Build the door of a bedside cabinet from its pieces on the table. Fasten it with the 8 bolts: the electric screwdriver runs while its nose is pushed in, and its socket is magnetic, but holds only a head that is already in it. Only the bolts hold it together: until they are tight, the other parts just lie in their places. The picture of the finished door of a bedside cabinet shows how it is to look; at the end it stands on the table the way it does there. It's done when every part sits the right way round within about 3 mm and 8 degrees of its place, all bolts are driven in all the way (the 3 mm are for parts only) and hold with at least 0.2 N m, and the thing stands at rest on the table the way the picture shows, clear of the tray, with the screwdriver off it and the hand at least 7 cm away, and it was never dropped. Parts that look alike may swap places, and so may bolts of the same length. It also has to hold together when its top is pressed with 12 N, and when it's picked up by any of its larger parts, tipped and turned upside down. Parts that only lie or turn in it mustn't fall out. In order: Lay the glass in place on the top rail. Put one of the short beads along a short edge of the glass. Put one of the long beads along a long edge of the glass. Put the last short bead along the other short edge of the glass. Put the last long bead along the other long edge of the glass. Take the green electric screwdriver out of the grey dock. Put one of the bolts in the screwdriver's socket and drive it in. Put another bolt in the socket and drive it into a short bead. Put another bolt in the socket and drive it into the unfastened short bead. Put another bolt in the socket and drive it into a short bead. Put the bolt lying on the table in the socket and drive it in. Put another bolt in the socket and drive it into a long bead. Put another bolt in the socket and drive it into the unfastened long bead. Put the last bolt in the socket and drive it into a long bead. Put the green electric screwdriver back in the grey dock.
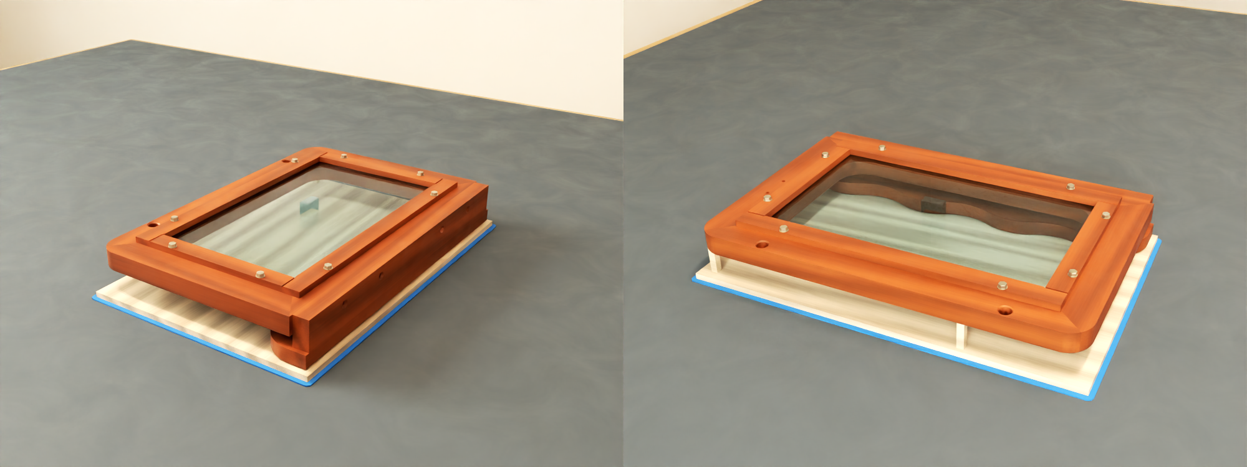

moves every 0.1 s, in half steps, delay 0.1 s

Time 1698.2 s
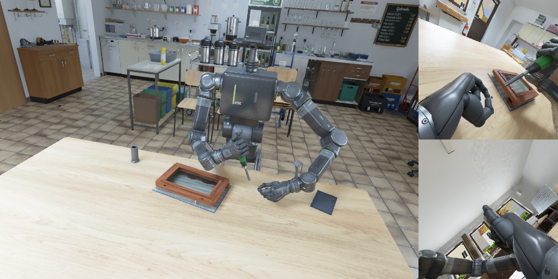C527 R555625504583467545524448418000t566595579i522537566m505533561r489530560l473535568e493663576 L566676484422534552555499584000t518460605i519447607m506455562r490457556l478458551e665635534

R502506500 L458494497507498513500e468532502
R500504500 L472494498505498508500
R500502500
hold
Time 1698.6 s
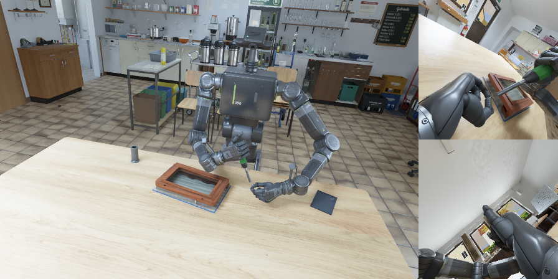C527 R555626503583468545524448418000t566595579i522537566m505533561r489530560l473535568e494663576 L560676483419527552554499584000t518460605i519447607m506455562r490457556l478458551e660640534

hold
R500498502
hold
hold
R498498502
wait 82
L496496504498496500500
